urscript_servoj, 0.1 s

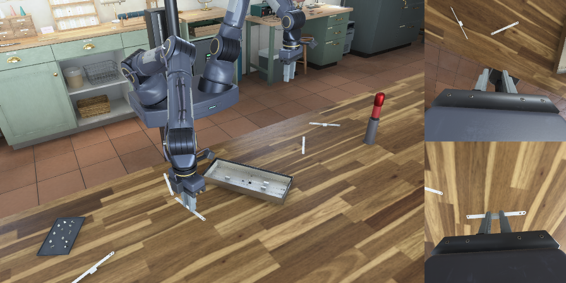R joints -15 75 -55 59 38 61 50, 624 -268 92, 0 -1 -100, 97 25 0, 17. L joints 1 4 -16 116 -22 56 15, 344 339 272, 0 0 -100, 34 -94 0, 30. Torso joints 564. Base. Camera 1277 -508 742, -76 38 -53, 48 87 -6
servoj([-0.2646, 1.3017, -0.9663, 1.0245, 0.6581, 1.0563, 0.8778]) # right
rq_move(215) # right
servoj([0.0110, 0.0679, -0.2814, 2.0325, -0.3855, 0.9738, 0.2649]) # left
rq_move(185) # left
set_torso([0.564])
set_base([0.000, 0.000, 0.0000])

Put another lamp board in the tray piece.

servoj([-0.3485, 1.3284, -0.9397, 1.0307, 0.6432, 1.0477, 0.9097]) # right
rq_move(223) # right
servoj([0.0112, 0.0671, -0.2815, 2.0322, -0.3850, 0.9741, 0.2640]) # left
